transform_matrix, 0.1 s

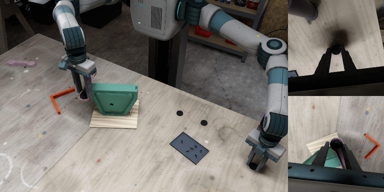R 721 40 224, 0 0 -100, 0 -100 0, 44. L 544 749 23, 0 0 -100, 26 96 0, 31. Base. Camera 1268 665 976, -61 -37 -70, -53 85 0
right matrix: 1.000 0.000 0.001 0.721 0.000 -1.000 -0.002 0.040 0.001 0.002 -1.000 0.224; gripper: 0.044
left matrix: -0.965 0.263 0.000 0.544 0.263 0.965 -0.005 0.749 -0.001 -0.005 -1.000 0.023; gripper: 0.031
base: 0.000 0.000 0.000

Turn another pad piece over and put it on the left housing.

right matrix: 1.000 -0.017 -0.001 0.714 -0.017 -0.999 0.047 0.040 -0.001 -0.047 -0.999 0.238; gripper: 0.009
left matrix: -0.958 0.288 -0.001 0.541 0.287 0.956 -0.057 0.727 -0.015 -0.055 -0.998 0.048; gripper: 0.000
